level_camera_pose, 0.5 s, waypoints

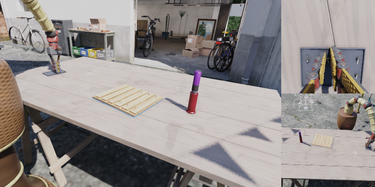R -636 410 1305, 5 99 -13, -58 -7 -81, 10. Base. Camera 437, 2 41 91, 100 -4 0
R341603576505599487442493419010 B500500500

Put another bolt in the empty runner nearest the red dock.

R341603576505599487442493419007
